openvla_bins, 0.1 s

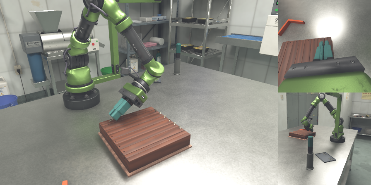R -86 78 693, -66 73 -20, -59 -32 74, 6. Camera 432, -2 -91 -41

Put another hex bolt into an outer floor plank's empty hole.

129 127 119 138 135 116 0
